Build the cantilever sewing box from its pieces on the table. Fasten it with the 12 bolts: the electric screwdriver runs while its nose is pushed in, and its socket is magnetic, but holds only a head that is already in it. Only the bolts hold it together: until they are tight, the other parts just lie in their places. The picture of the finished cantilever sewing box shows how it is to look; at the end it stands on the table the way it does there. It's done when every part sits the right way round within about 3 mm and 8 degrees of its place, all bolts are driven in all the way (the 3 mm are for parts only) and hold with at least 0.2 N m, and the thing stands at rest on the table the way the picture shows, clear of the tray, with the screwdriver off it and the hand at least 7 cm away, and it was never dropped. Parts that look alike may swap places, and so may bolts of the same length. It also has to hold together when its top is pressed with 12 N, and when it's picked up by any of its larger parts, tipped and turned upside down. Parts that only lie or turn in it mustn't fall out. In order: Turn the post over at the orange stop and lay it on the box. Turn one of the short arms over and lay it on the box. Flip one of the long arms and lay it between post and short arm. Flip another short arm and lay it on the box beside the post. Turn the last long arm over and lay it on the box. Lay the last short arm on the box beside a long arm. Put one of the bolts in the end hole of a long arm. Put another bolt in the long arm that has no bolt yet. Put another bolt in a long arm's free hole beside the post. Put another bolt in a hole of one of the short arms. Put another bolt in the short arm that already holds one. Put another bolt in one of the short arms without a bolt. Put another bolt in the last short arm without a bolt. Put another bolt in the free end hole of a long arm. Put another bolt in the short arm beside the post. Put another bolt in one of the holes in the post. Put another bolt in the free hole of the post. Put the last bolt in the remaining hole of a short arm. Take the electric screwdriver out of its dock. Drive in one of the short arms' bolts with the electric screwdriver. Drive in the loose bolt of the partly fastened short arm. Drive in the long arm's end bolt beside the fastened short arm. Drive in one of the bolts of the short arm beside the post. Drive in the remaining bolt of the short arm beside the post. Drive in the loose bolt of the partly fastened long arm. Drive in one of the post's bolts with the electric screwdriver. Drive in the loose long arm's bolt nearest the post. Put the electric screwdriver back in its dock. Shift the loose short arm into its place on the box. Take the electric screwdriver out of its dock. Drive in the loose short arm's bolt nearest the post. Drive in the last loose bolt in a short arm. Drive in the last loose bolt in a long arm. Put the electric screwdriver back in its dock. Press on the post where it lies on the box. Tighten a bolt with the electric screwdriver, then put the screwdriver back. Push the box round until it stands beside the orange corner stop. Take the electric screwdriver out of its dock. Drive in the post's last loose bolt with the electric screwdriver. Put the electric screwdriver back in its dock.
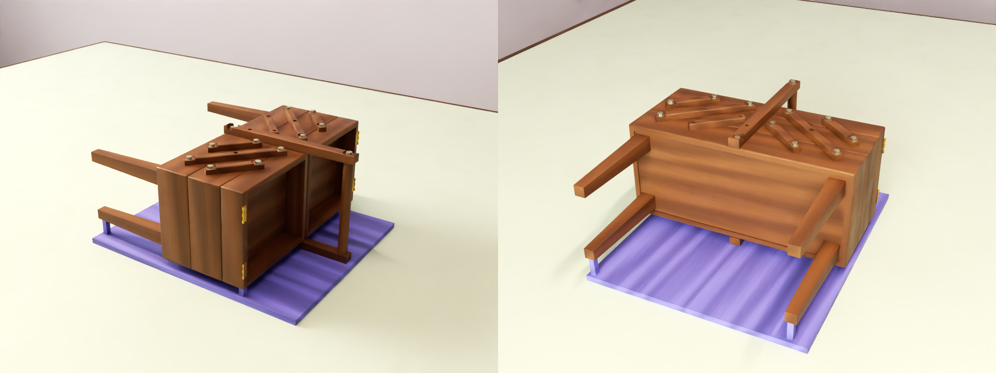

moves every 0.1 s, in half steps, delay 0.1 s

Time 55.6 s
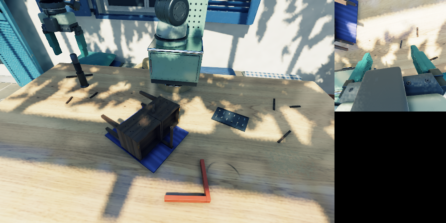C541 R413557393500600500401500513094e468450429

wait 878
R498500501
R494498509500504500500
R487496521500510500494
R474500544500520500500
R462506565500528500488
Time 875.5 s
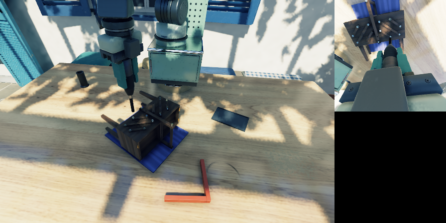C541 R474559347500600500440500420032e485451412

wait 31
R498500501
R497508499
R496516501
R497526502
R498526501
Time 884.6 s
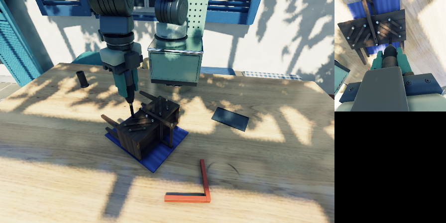C541 R473567348500600499440499420032e483454408

hold
hold
R499508503
hold
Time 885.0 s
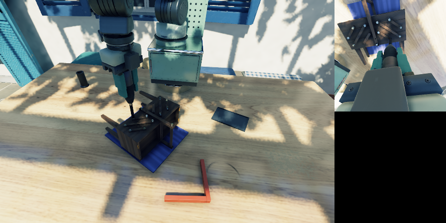C541 R473567347500600499440499420032e482454408

hold
hold
hold
hold
hold
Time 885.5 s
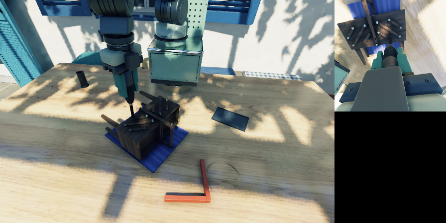C541 R473567347500600499440499420032e482454408

hold
hold
hold
hold
hold
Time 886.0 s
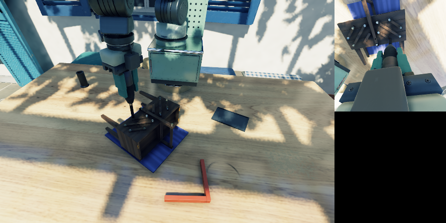C541 R473567347500600499440499420032e482454408

hold
hold
hold
R499506503
R499504503
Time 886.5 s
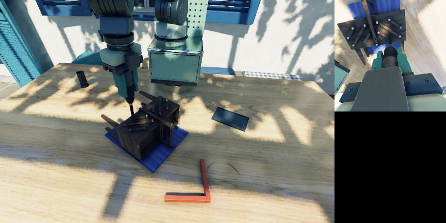C541 R473567347500600499440499420032e482454408

R499500503
R499498503
R499498503
R498496501
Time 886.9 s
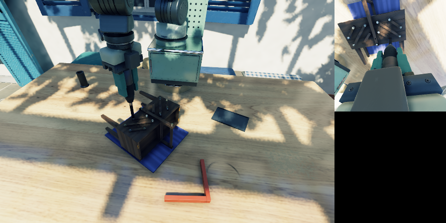C541 R473566348500600499440499420032e483454409

R500494500
R500494500
R502494499
hold
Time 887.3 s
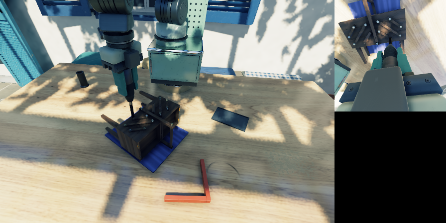C541 R473565348500600500440500420032e483453409

hold
hold
hold
hold
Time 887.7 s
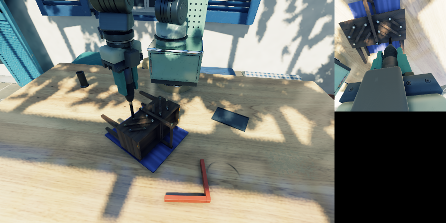C541 R473565348500600500440500420032e483453409

hold
R498494501
R498488501
R500478500
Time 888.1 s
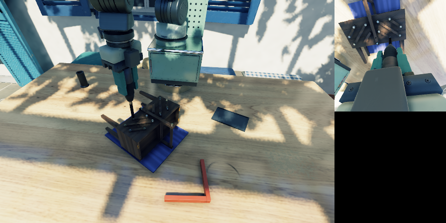C541 R473565348500600500440500420032e483453409

R502474499
R503474498
R503480498
R503486498
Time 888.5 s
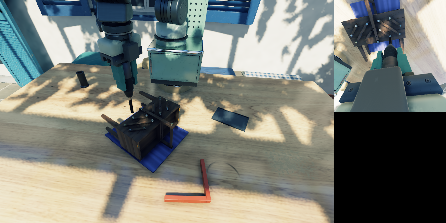C541 R473560348500600500440500420032e484452411

R502494499
hold
hold
hold
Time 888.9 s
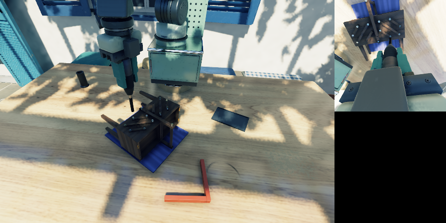C541 R474559347500600500440500420032e484451412

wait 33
R500500500
R500508500
R498516501
R498524501
R497526499
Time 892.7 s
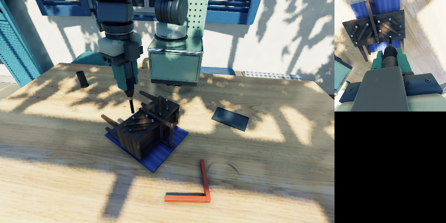C541 R474561348500600500440500420032e484452411

R497522499
R498514501
R500508500
R500504500
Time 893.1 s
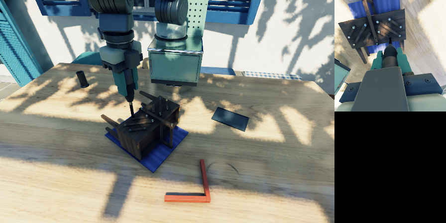C541 R473566348500600500440500420032e483454408

R500502500
hold
hold
hold
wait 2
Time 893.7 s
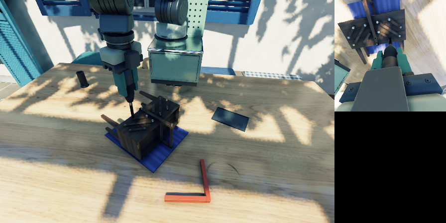C541 R473566347499600500440499420032e483454408

hold
hold
hold
hold
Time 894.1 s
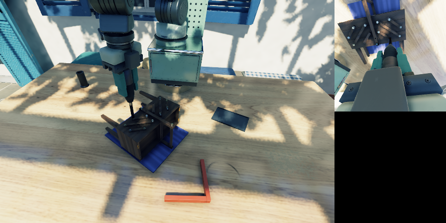C541 R473566347499600500440499420032e483454408

hold
hold
hold
hold
hold
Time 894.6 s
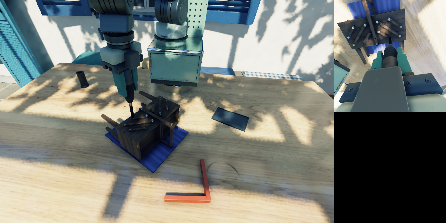C541 R473566347499600500440499420032e483454408

hold
hold
hold
hold
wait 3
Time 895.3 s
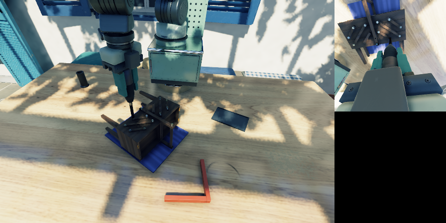C541 R473566347499600500440499420032e483454408

hold
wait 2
R500504500
R500508500
hold
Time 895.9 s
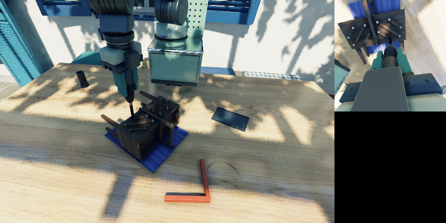C541 R473566347499600500440499420032e483454408

hold
R501506502
R501508502
hold
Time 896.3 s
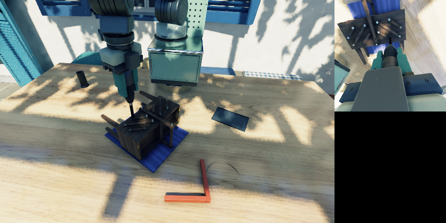C541 R473566347499600500440499420032e483454408

hold
R500508500
hold
hold
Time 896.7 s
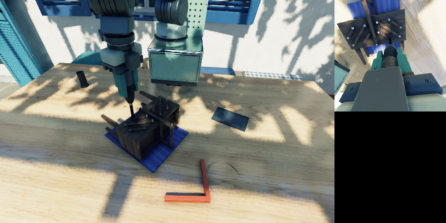C541 R473567347499600499440499420032e483454408

R501508502
hold
hold
hold
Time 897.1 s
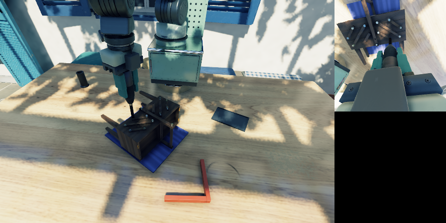C541 R473567347499600499440499420032e483454408

hold
hold
hold
hold
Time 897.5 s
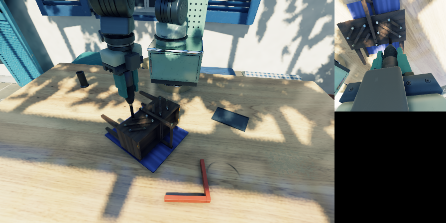C541 R473567347499600499440499420032e483454408

hold
hold
hold
hold
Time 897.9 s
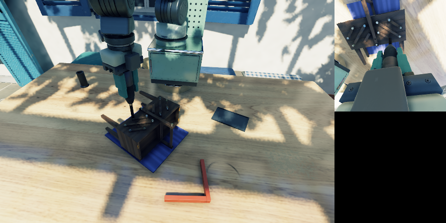C541 R473567347499600499440499420032e483454408

hold
hold
hold
R501506502
R501502502
